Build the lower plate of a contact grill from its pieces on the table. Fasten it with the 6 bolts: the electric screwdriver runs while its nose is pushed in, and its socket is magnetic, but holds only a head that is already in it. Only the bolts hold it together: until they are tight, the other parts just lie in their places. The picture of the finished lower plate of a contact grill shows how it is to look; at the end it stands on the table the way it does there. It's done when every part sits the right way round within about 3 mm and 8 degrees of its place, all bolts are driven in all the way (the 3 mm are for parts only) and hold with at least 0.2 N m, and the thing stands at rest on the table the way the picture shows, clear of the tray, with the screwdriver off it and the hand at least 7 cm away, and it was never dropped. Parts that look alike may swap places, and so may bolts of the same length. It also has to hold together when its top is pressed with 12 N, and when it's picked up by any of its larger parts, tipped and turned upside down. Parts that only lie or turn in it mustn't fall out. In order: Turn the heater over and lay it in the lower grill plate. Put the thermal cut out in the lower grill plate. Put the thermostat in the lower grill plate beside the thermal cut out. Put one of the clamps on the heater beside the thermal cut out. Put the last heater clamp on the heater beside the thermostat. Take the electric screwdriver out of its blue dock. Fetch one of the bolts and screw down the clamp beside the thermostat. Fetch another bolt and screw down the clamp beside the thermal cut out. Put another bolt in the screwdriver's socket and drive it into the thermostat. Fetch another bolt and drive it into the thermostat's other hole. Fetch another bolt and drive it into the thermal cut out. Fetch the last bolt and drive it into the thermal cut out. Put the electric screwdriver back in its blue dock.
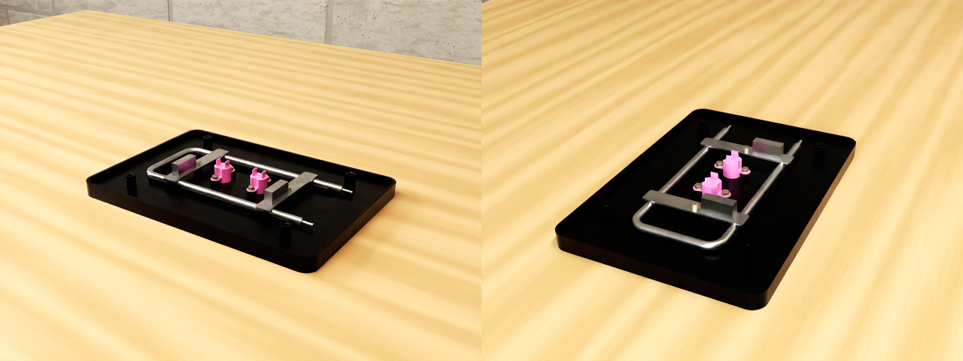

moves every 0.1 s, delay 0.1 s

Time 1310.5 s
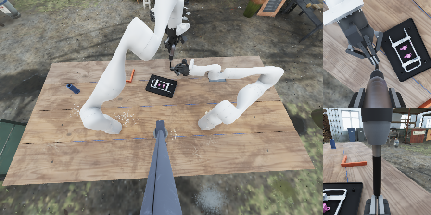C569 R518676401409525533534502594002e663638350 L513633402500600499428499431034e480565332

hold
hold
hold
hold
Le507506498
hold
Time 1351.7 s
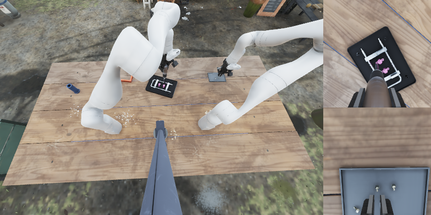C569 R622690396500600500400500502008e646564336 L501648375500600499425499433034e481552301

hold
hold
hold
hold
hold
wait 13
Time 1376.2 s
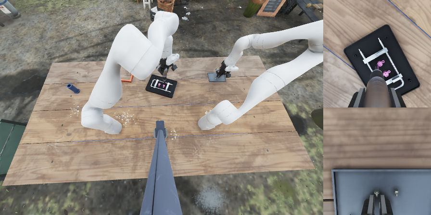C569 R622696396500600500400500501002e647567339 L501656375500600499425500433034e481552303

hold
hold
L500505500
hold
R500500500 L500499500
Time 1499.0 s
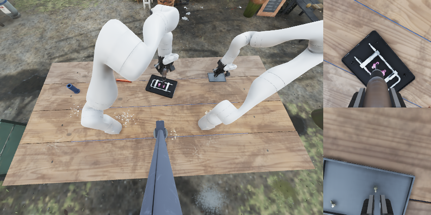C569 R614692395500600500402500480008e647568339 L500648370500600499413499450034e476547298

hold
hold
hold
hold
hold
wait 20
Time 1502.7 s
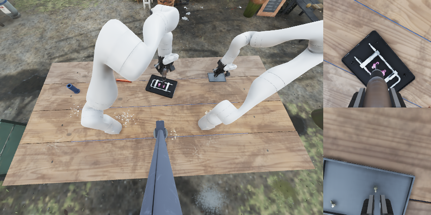C569 R614692395500600500402500480008e647568339 L500648370500600499413499450034e476547298

hold
hold
hold
hold
hold
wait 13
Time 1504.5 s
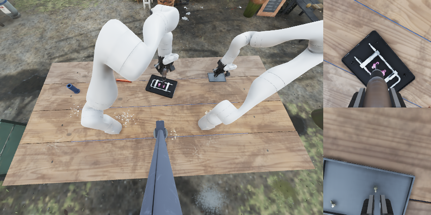C569 R614692395500600500402500480008e647568339 L500648370500600499413499450034e476547298

hold
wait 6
L500500500
L499502500
L498504500
L498505500
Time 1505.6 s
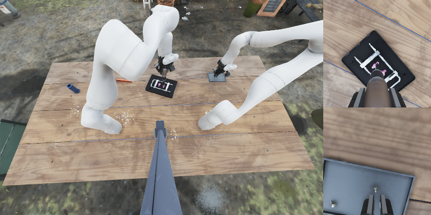C569 R614692395500600500402500480008e647568339 L500649370500600499413499450034e476547298

L499505500
L500505500
L500505500
L500504500
L499503500
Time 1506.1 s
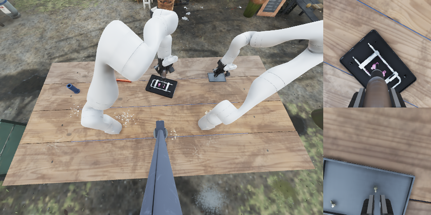C569 R614692395500600500402500480008e647568339 L500652370500600499413499450034e477548299

L500502500
hold
hold
L500499500
hold
hold
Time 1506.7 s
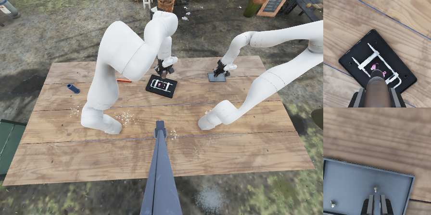C569 R614692395500600500402500480008e647568339 L500653370500600499413499450034e477548299

Le495496503
hold
hold
hold
hold
hold
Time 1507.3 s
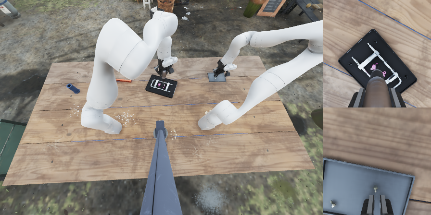C569 R614692395500600500402500480008e647568339 L500653370500600499413499450034e476547300

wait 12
L500501500
L500503500
L500504500
L500503500
L499502500
hold
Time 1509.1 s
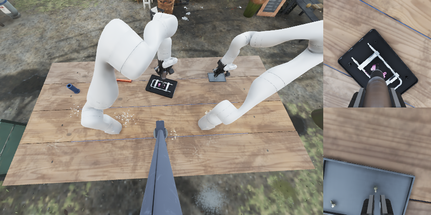C569 R614692395500600500402500480008e647568339 L500655370500600499413499450034e477548300

L498501500
hold
L498501500
hold
L498501500
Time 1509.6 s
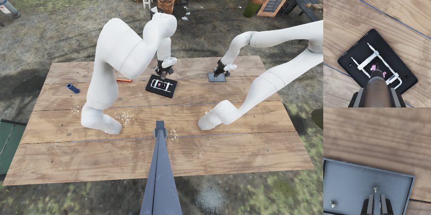C569 R614692395500600500402500480008e647568339 L499655370500600499413500450034e476548300

hold
L499501500
hold
Le499499502
hold
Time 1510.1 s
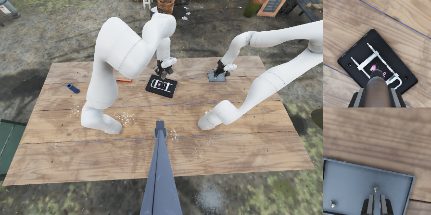C569 R614692395500600500402500480008e647568339 L499655370501600498413500450034e476547300

hold
hold
hold
hold
hold
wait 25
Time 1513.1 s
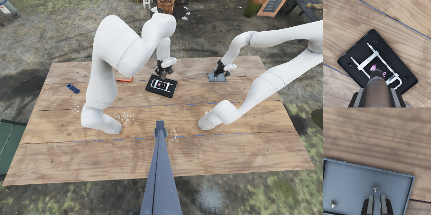C569 R614692395500600500402500480008e647568339 L499655370501600498413500450034e475547301

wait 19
R500502500 L501501500
R501504500 L502502499
R501506499 L502503499
R501506500 L502505499
R500506500 L501505500
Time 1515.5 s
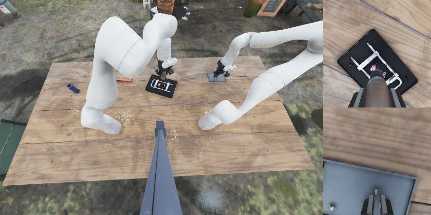C569 R614693395500600500402500481008e648569339 L499655370500600499413499450034e476547301

R500506500 L501505500
R500505500
R501504501 L501505499
R500503501
hold
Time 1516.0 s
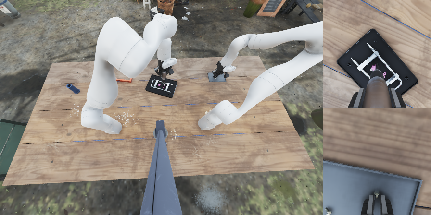C569 R615696395500600500402500480008e648570341 L499656370500600498413499450034e476548301

R500502500
R500502500500500500492
L501504500
hold
hold
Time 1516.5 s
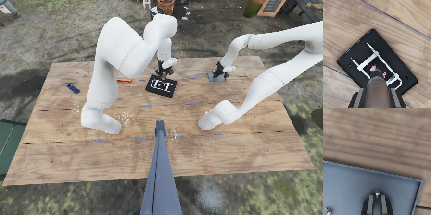C569 R615696395500600500402500481008e648570341 L499656370500600498413499450034e476548301

hold
hold
hold
R499499499
hold
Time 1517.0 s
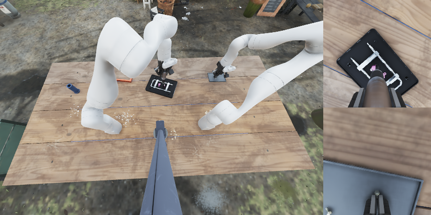C569 R615696396500600500402500480002e648570341 L499656370500600498413499450034e476548301

R500502500
hold
L501504499
hold
hold
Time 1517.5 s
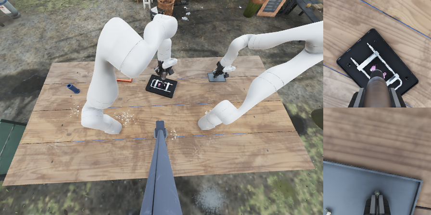C569 R615696395500600500402500480002e648570341 L499656370500600498413499450034e476548301

L501504500
hold
L501504499
hold
hold
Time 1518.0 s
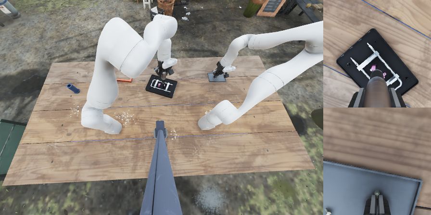C569 R615696395500600500402500480002e648570341 L499656370500600498414499449034e476548301

hold
L501504499
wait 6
L501505500
hold
hold
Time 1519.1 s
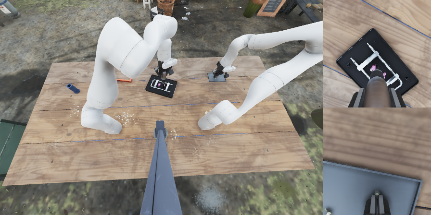C569 R615696395500600500402500480002e648570341 L499656370500600498413499450034e476548301

hold
hold
hold
hold
hold
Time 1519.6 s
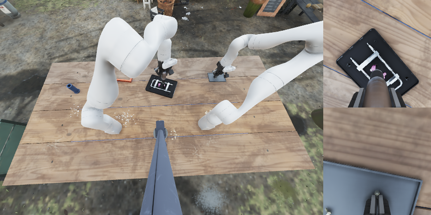C569 R615696395500600500402500480002e648570341 L499657370500600498413499450034e477548301

hold
hold
hold
hold
hold
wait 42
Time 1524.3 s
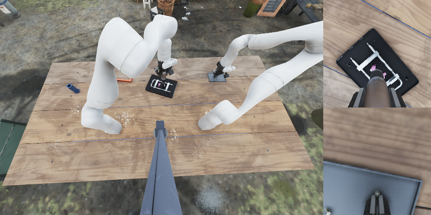C569 R615696395500600500402500480002e648570341 L499657370500600498413499450034e477548301

hold
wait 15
R500500500 L500503499
R500494500 L500496499
R498486500 L500487500
R490475501499503502500 L500474505
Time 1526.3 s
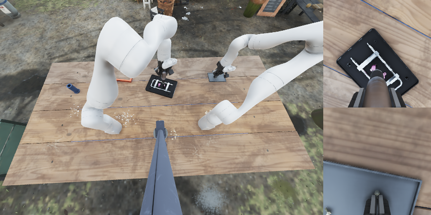C569 R615696395500600500402500480002e648570341 L499656370500600498413499450034e476547301

R478471501497506505500 L500459513
R467472504494511510500 L501454524
R458478506491515513500 L501456532
R455483507490517515500 L501457537
R454488506489517515500 L501459537
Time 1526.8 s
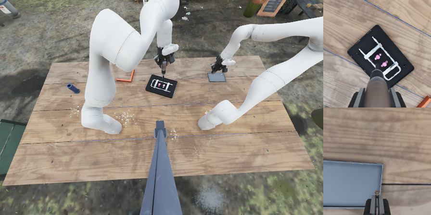C569 R602682397488599494401488496002e645566340 L499637379500600499413499450034e473546306

R456490504488516514500 L501464536
R457491502488515513500 L502469534
R456492502487515512500 L503475530
R454493503486516513500 L503479527
R452493503485515513500 L502490519
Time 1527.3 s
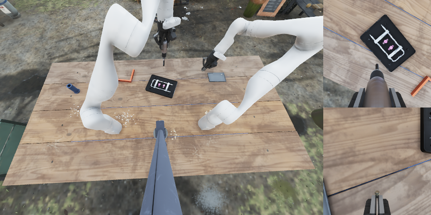C569 R580676399462591481410468529002e644574349 L500619397499600499413499450034e472553325

R453492502484515512500 L501502510
R453492502483514512500 L501506503
R454492503482514511500
R455492504481513511500
R453492503481512511500
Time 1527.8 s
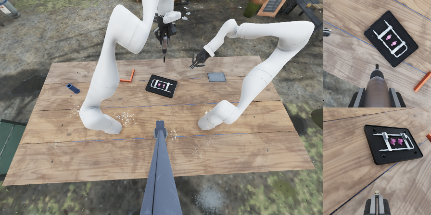C569 R555672401438573470429465561002e642585361 L501618402500600499413499450034e472557332

R454492503481511510500
R456492502480511510500
R457492502479510510500
R458493502479509510500
R456493502480507509500
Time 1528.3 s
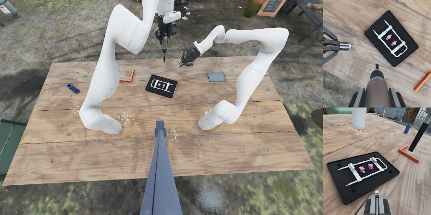C569 R531668403420547462449481584002e636599372 L501618402500600499413499450034e472557331

R455495503482506507500
R458497502486504505500
R466498500492503504500
R476500498496502502500
R484502497
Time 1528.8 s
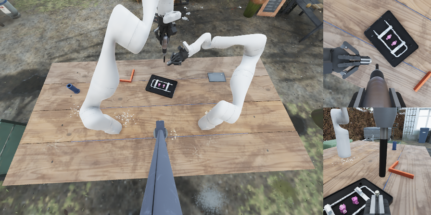C569 R510666404413526459458501591002e627612382 L501618402500600499413499450034e472557331

R492502497
hold
hold
hold
hold
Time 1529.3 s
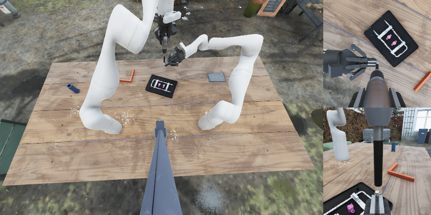C569 R505666403412525459459502591002e625613383 L501618402500600499413499450034e472557331

hold
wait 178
L501501500
L501503499
L500505499
L499504499
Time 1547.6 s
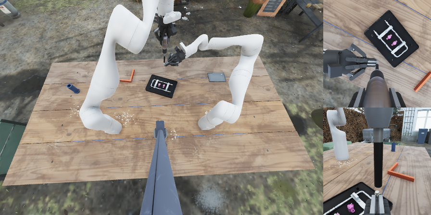C569 R505666403412526459459502591002e625613383 L501619402500600499413499450034e472557331

R500499500 L499503499
L501503499
L501503500
L500502500
L500501500
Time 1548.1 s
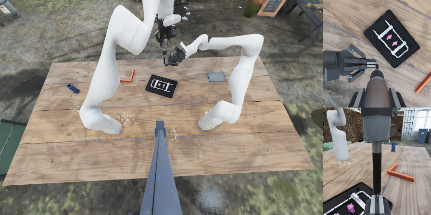C569 R505666403412526459459502591002e625613383 L501621401500600499413500450034e473556330

L501501500
L501501501
L499501501
L498501500
L498501499
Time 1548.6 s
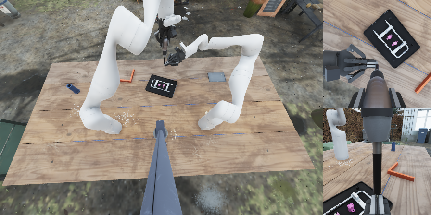C569 R505666403412526460459502591002e625613383 L501622402500600499413499450034e473557330

L499501498
L501501498
L502501499
L502500501
L501501501500505500500
